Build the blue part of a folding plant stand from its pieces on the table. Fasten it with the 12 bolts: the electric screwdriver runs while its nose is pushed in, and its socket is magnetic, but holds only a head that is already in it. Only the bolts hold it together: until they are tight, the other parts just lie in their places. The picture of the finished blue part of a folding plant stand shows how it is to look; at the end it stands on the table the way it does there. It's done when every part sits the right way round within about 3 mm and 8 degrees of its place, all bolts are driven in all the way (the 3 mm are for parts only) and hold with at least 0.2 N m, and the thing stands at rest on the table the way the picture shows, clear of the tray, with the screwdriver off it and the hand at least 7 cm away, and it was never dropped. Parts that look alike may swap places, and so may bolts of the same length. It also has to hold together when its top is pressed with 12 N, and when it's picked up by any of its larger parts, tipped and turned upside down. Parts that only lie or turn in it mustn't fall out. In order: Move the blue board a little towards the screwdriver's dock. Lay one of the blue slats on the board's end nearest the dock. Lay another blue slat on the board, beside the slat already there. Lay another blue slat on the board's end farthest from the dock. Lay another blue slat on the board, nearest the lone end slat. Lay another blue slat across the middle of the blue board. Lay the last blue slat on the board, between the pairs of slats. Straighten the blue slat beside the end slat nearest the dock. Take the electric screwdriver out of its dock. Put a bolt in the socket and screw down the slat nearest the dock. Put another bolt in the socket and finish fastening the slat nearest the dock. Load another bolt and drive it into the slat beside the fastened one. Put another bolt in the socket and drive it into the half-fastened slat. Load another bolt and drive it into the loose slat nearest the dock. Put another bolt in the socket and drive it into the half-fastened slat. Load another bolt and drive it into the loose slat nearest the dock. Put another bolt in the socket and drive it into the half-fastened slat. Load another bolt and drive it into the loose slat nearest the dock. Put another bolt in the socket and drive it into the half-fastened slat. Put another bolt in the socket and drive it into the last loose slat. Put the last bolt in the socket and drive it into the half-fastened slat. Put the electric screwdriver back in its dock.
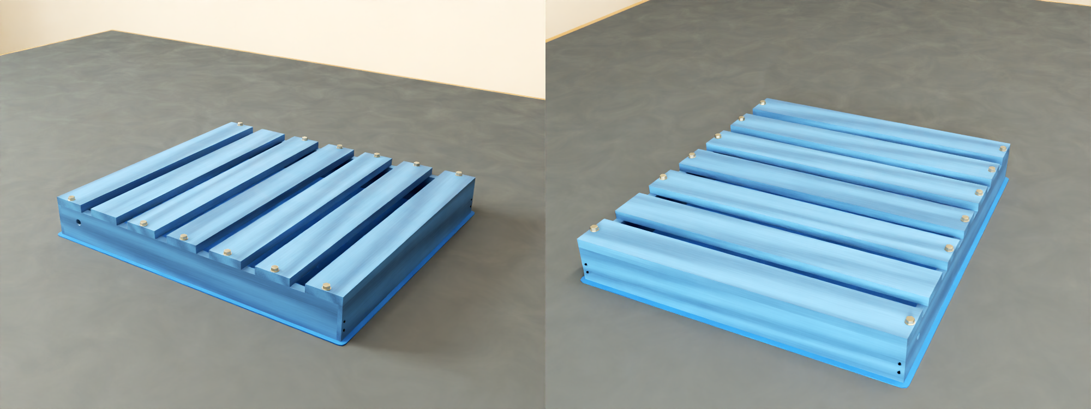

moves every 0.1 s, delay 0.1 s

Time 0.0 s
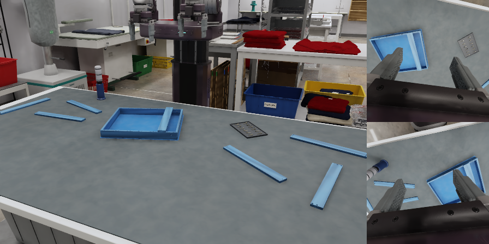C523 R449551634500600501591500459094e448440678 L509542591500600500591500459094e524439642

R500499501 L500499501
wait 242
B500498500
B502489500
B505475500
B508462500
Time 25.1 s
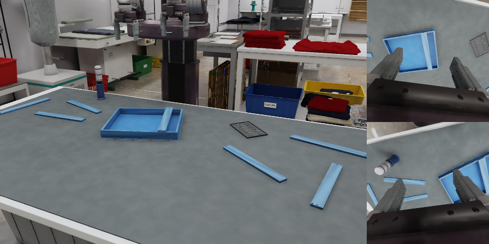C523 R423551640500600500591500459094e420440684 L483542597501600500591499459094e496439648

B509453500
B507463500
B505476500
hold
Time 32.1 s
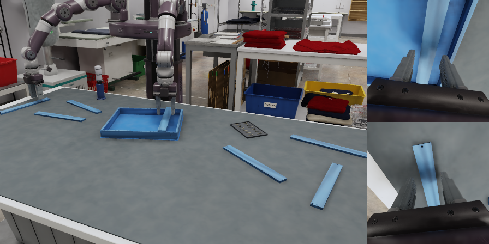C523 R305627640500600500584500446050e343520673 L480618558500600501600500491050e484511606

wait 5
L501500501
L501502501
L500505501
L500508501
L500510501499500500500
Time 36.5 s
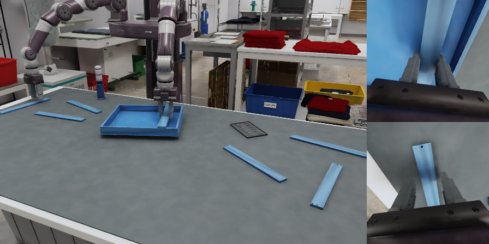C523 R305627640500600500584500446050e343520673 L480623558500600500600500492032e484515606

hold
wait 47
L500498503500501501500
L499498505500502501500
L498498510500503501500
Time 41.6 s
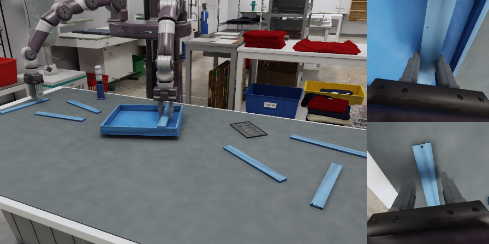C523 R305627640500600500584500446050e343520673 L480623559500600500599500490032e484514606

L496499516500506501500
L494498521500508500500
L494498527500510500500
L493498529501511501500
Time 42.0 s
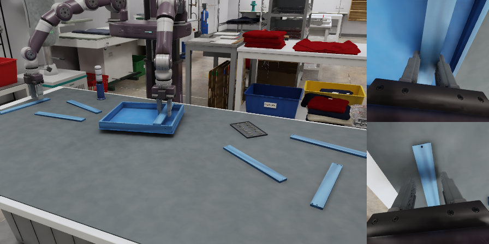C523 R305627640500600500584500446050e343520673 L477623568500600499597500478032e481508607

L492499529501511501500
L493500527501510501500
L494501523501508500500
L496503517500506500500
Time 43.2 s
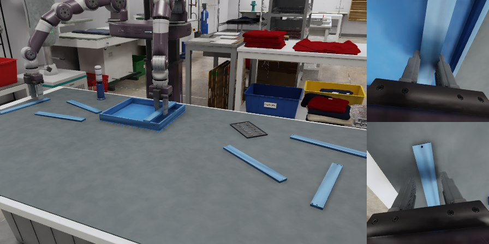C523 R305627640500600500584500446050e343520673 L473627582500600500591500459032e478506609

hold
hold
hold
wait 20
R501500501
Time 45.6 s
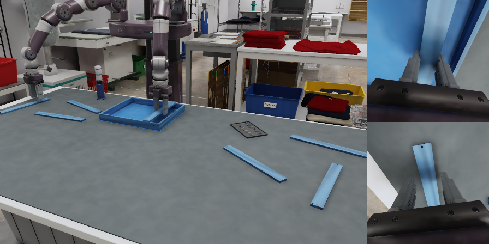C523 R305627640500600500584500446050e343520673 L473627582499600500591500459032e478505609

R501503501
R501506500
R500508500500501500500
R501508501
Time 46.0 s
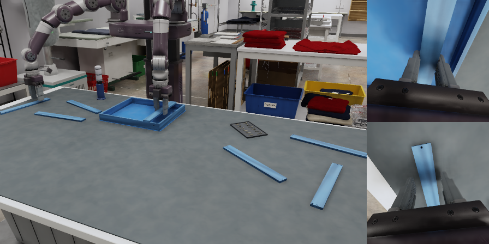C523 R305630640500600500584500445050e343524673 L473627582500600500591500459032e478505609

R501507501
R501505500
R501502500
hold
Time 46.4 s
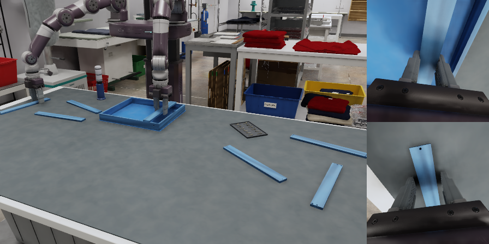C523 R306632640500600500583500445050e344527673 L473627582500600500591500459032e478505609

hold
R501499501500500500472
hold
hold
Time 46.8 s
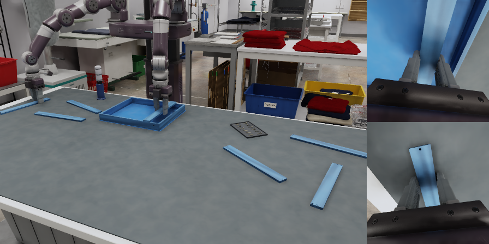C523 R306632640500600500584500445032e344527673 L473627582499600500591500459032e478505609

hold
hold
hold
hold
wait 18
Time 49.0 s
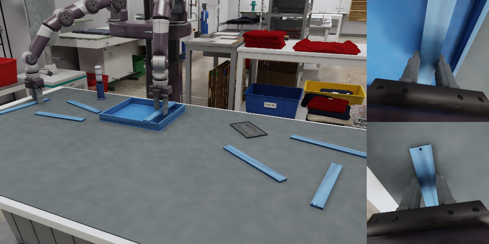C523 R306633640500600500584500445032e344527673 L473627582500600500591500459032e478505609

hold
hold
hold
hold
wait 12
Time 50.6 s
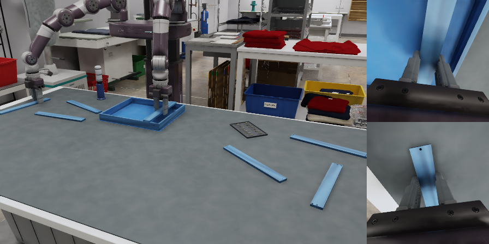C523 R306633640500600500584500445032e344527673 L473627582499600500591501459032e478505609

hold
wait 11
L501500500500500499518
hold
hold
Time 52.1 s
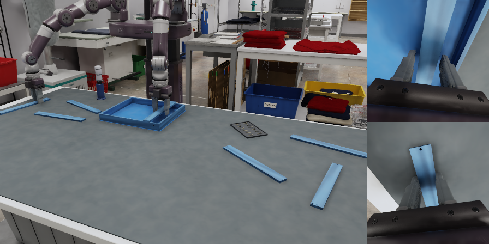C523 R306633640500600500584500445032e344527673 L473627582500600500591500459050e478506609

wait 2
R500497501 L500498501
R500495501 L500497501
R501493501 L501496501
R502490501 L501494501
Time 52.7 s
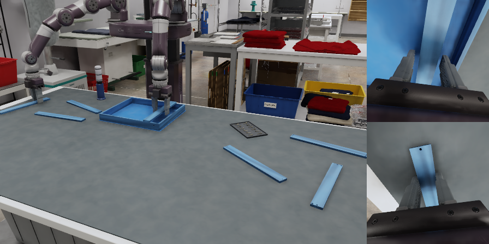C523 R305631640500600500584500445032e343525673 L473627582500600500591500459050e478505609

R507486500 L501491501
R513482499500499500500 L501489501
R521480498 L501487501
R529480497500499500500 L501485501
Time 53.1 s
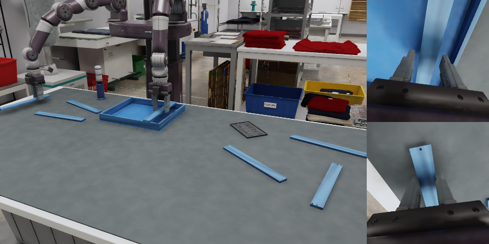C523 R309625640500600500584500446032e345514670 L473623582500600500591500459050e478501610

R536478496500499499500 L501485500
R540475495500498499500 L501487500
R541471494 L501490501
R541469495501499499500 L501492501
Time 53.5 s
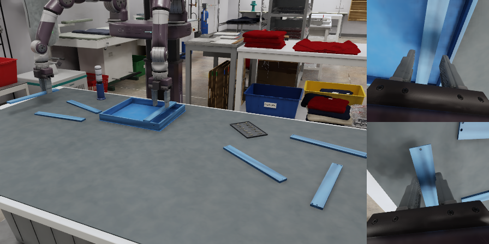C523 R325615637499600500585500447032e352497666 L473617582500600500591500459050e478495611

R540467495501498499500 L500495501
R538465495
R536462496500499499500
R534461497500499499500 L501499501
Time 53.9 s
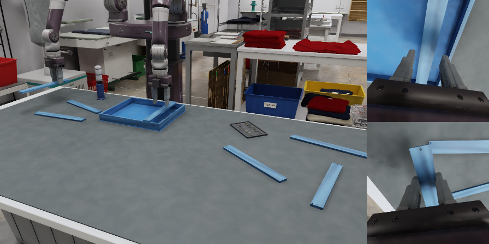C523 R342600635499600500586501449032e364480664 L473615582500600500591500459050e478495611

R532461497500499499500
R531462497501498499500
R534468496
R538476494500499499500
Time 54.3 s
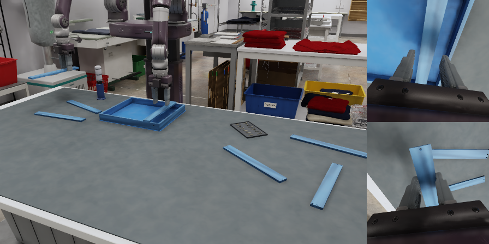C523 R356584633499600500587501451032e375466667 L474615582500600500591500459050e478495611

R543484494500498499500
R547490493500498499500
R549495493500498499500
R550498494500498499500
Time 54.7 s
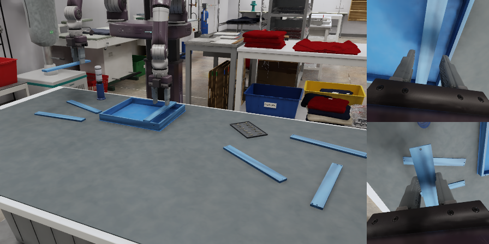C523 R376578630499600500588501453032e388461666 L474615582500600500591500459050e478495611

R548503493500498499500
R546510493500498499500
R542519494
R538526496499499499500
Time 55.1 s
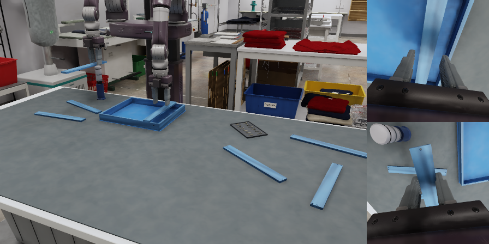C523 R396581627499600501589501455032e400465661 L474615582500600500591500459050e478495611

R536532495499498499500
R535535496
R534536496499499499500
R534537495499498499500
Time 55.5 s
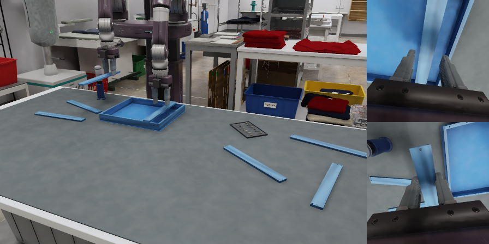C523 R412596624499600501590501457032e411478655 L474615582500600500591500459050e478494611

R530536496
R526535496
R521532497
R515528499499499500500
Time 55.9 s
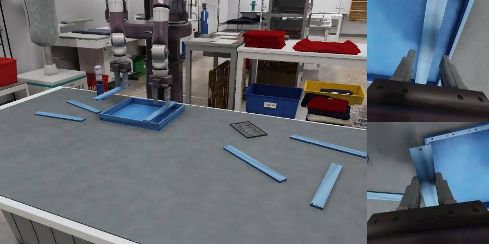C523 R425612622500600501591501458032e419493651 L474615582500600500591500459050e478494611

R508522500
R503515500
R501508500
R500504501
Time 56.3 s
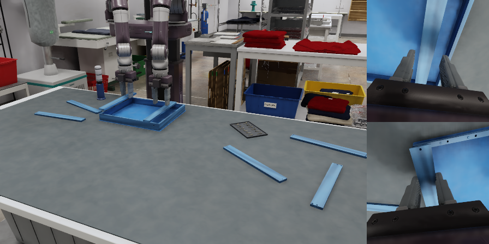C523 R428620622499600501591501459032e421500650 L474615582500600500591500459050e478494611

R499502501
hold
R500499501
hold
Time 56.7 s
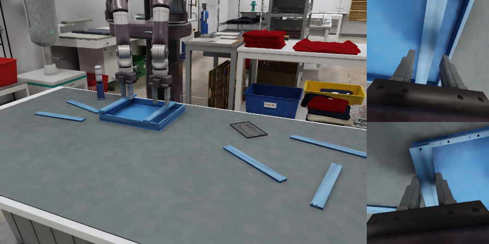C523 R428621622500600501591501459032e421500650 L474616582500600500591500459050e478495611

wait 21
R499500502
R499502502
R499503502
R499503501
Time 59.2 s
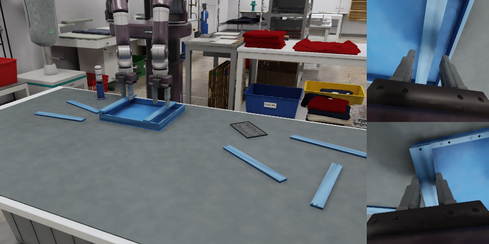C523 R428623622500600501591501459032e421501650 L474615582500600500591500459050e478495611

R499502501
R500501501
R500502501
R500502501
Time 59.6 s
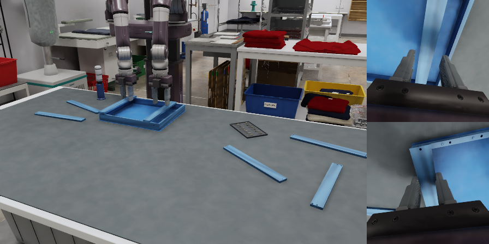C523 R428624622500600501591501459032e421503650 L474615582500600500591500459050e478494611

R500501502
R500501502
hold
R500501502500499499500
R500500502500500499500
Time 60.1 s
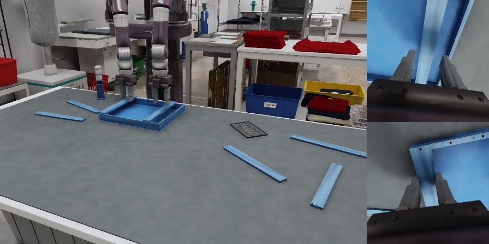C523 R428624622500600500591500459032e421503649 L474615582500600500591500459050e478495611

R499500502500501500500
hold
R500500501500500500500
hold
hold
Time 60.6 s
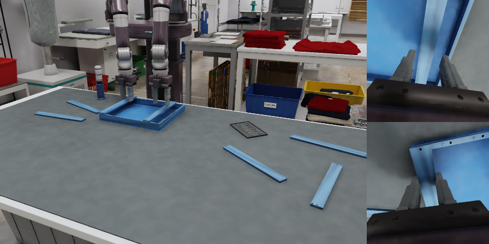C523 R428624622500600500591500459032e421503649 L474615582500600500591500459050e478495611

hold
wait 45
R500500501500500500514
R500500501500500500504
hold
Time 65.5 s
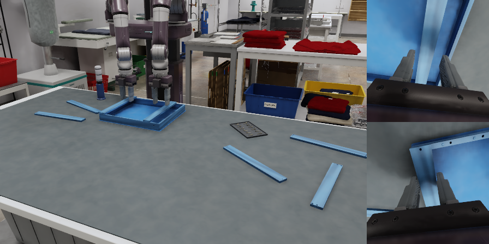C523 R428625622500600501591500459044e421503649 L474616582500600500591500459050e478495611

R500498501
R499497501
R499495501
R499493501500501500500
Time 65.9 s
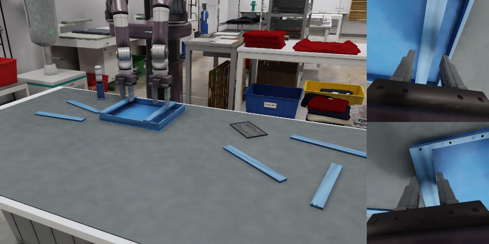C523 R428624622500600501591500459036e421502650 L474615582500600500591500459050e478494611

R496491501500504500500
R493489500500507500500
R490488498500512500500
R486490497500517500514
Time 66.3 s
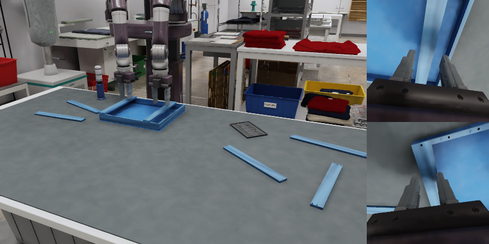C523 R425619621500600501586500449036e419498650 L474615582500600500591500459050e478495611

R482492496500522500500
R479495496500525500500
R478497495500527500500
R478499494500527500500
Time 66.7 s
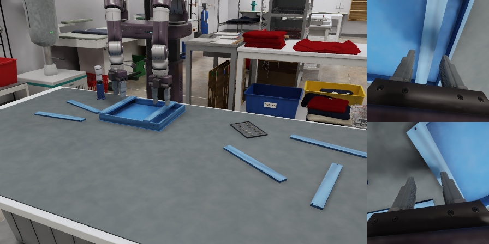C523 R417617619501600501561500421050e412497649 L474615582500600500591500459050e478495611

R478500494499527501500
R478501495499527501500
R477503495500527500500
R477504495500527500500
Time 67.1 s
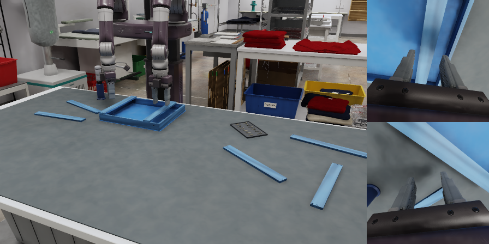C523 R407618616500600501523500403050e405498648 L474615582500600500591500459050e478494611

R478504495499527500500
R478504496499527500500
R478503495500527501500
R478503495500527501500
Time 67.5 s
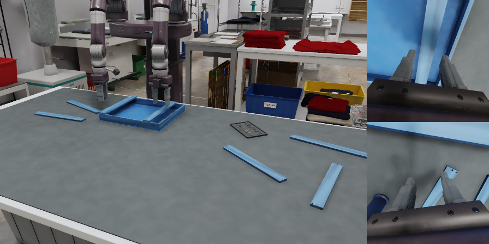C523 R397620613500600500480500402050e399501647 L474615582500600500591500459050e478494611

R479503495500526500500
R479503495499525500500
R482505497499522500500
R486507497500517500500
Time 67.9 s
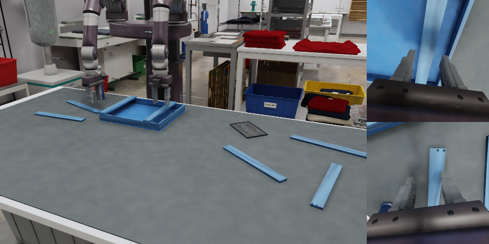C523 R388622611500600500445500417050e393505647 L474615582500600500591500459050e478494611

R490508498500512501500
R493507499499507501500
R497505500499503500500
R499504500500501500500
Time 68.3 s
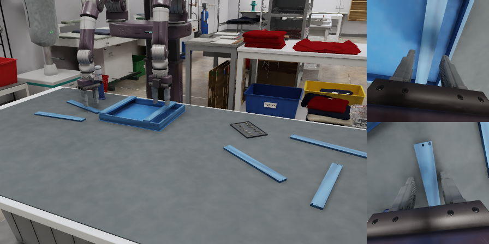C523 R385626610500600500435500424050e391509647 L474615582500600500591500459050e478494611

hold
R500500501
hold
hold
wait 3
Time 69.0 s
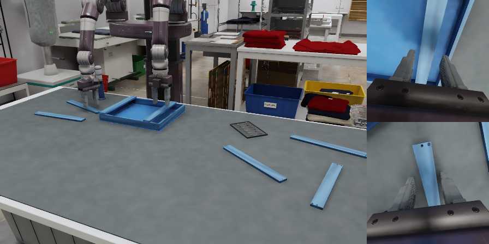C523 R385627610500600500435500424050e391510647 L474615582500600500591500459050e478494611

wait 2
R500500501
R500502501
R500506501
R499509501
R499509501
